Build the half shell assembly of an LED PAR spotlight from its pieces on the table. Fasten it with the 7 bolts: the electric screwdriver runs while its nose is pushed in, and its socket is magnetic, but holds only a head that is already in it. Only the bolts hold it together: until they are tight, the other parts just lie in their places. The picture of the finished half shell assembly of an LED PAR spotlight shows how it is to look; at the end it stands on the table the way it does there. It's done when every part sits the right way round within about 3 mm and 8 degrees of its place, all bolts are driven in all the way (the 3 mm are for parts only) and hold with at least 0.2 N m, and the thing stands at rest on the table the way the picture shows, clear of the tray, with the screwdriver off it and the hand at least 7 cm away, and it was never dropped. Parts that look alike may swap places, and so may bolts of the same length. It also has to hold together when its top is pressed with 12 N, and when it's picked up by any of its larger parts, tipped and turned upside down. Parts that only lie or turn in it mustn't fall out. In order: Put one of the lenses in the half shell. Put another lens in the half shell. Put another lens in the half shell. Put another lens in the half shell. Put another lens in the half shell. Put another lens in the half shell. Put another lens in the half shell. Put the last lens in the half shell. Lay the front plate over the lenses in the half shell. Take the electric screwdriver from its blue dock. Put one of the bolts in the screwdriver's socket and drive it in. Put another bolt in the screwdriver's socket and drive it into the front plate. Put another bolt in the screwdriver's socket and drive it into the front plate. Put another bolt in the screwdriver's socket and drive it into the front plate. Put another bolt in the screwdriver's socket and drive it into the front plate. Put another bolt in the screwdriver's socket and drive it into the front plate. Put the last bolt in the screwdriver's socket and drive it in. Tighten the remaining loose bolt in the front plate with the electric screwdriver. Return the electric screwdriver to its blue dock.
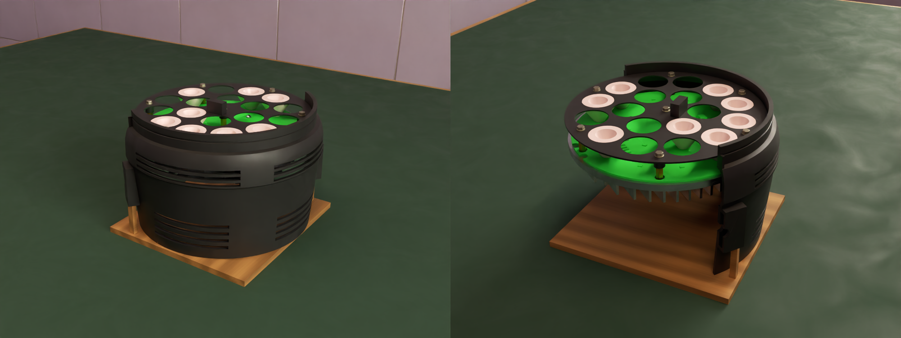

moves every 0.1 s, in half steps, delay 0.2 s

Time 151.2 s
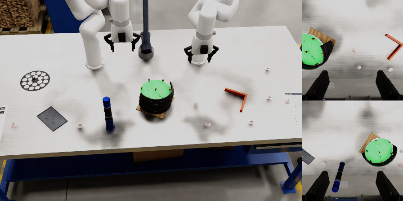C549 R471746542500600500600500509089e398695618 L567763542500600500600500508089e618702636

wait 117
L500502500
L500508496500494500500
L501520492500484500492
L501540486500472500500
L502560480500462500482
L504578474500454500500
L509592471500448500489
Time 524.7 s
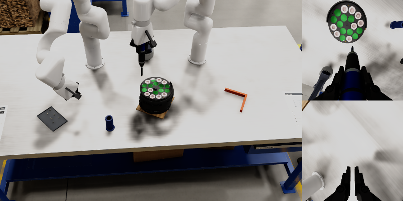C549 R404811522535589528434545440008e409697588 L497751549500600499413499450034e575692623

R415522465508550549500 L516508503500514500500
R414524467504550547500 L506506501
R430528472501542540500
R447532482499532530500
R469534487500520520500
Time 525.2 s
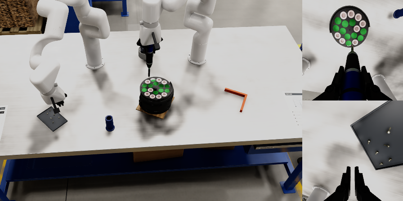C549 R381817513508596526403513481008e408701581 L503753549499600499406499467034e578692627

R483530491499512512500
R492524495
R496518500
hold
R502504500
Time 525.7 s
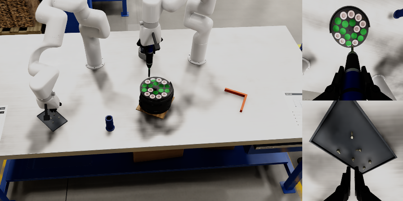C549 R374825511499597526400501495008e407704576 L503753549499600499406499466034e578692627

hold
hold
hold
hold
hold
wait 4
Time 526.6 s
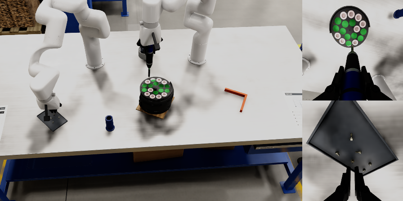C549 R375825511499597526400501495008e407704575 L503753549499600499406499466034e578692627

hold
hold
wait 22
L500500500
L500502502
L500506502
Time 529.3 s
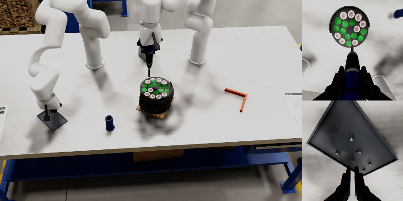C549 R375825511499597526400501495008e407704575 L503753549499600499406499466034e578692627

L500506500
L500508500
L500508500
L500506500
L500504500
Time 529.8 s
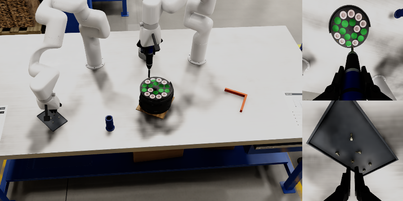C549 R375825511499597526400501495008e407704575 L503755550499600499406499466034e578692627

L500504500
L500506500
L500504500
L500498500
hold
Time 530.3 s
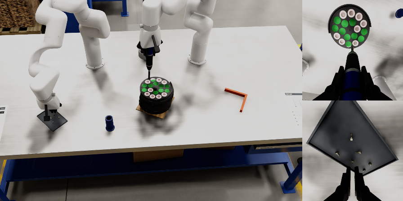C549 R375825511499597526400501495008e407704575 L503757550500600499406499466034e578692627

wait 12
L498500500
hold
hold
L498500500
hold
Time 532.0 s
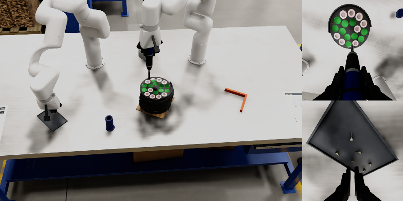C549 R375825511499597526400501495008e407704575 L503757550500600499406500466034e577692627

L500500500
L502500500
L504500502
hold
hold
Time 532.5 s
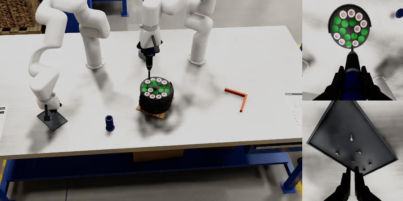C549 R375825511499597526400501495008e407704575 L503757550500600499406499466034e578692627

L502498500
hold
L500498500
L498500500
hold
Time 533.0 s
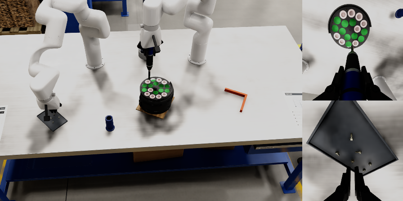C549 R375825511499597526400501495008e407704575 L504757550499600498406499466034e578692628

L498500500
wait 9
L500502500
L502506500
L502508500
L502510502
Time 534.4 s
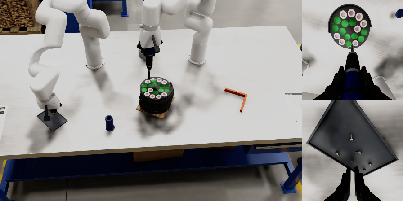C549 R375825511499597526400501495008e407704575 L503757550500600499406499466034e578692627

L502508502
L504510502
hold
L504510502
L502512502
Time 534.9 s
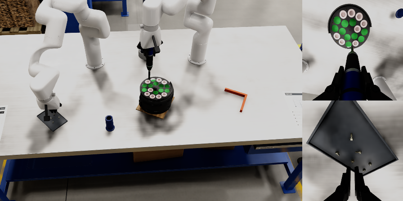C549 R375825511499597526400501495008e407704575 L504758550499600498406499467034e578692628

hold
hold
hold
hold
hold
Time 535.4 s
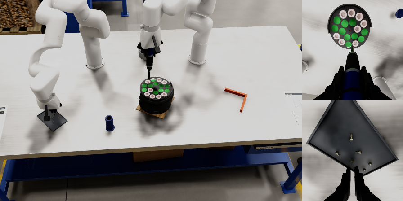C549 R375825511499597526400501495008e407704575 L504758550499600498406498466034e578692628

Le492500503
hold
L502510502
L502512502
hold
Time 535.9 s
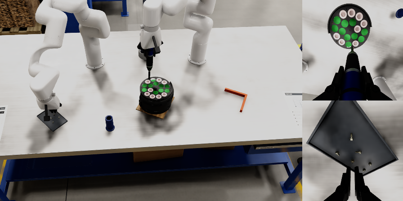C549 R375825511499597526400501495008e407704575 L504758550499600498406498466034e577692628

hold
hold
hold
hold
L502508500
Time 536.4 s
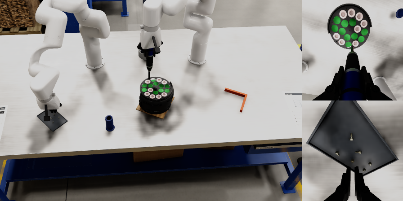C549 R375825511499597526400501495008e407704575 L504759550499600498406498466034e577692628

L502504500
L500498500
L500494500
L500490500
L500484500
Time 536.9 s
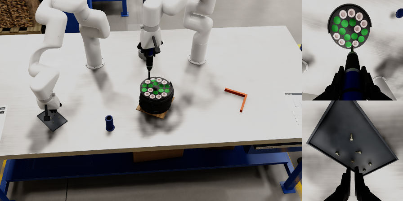C549 R375825511499597526400501495008e407704575 L504758550499600499406499466034e577692628

L500480500
L500482498
hold
hold
L498496500
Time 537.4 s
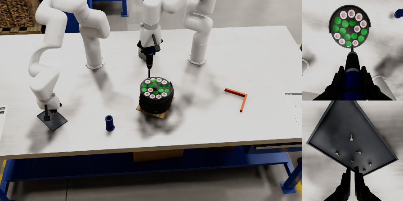C549 R375825511499597526400501495008e407704575 L504755550499600499406499466034e577692628

hold
hold
R500504500
R500508500500498500500
R500512502500496500500
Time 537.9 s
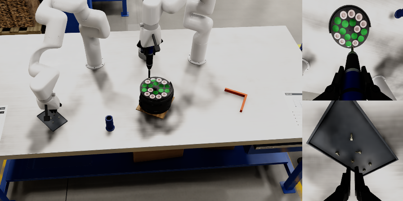C549 R375825511499597526400500495008e407704575 L503755550499600499406499466034e577692628

R500514500
R500514500
R500510498
hold
R500502500
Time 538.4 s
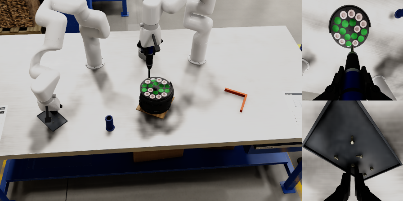C549 R375829511499597526400500493008e406705574 L503755550499600499406499466034e577692628

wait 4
R500502500500500500495
hold
hold
hold
R500502502500500500494
hold
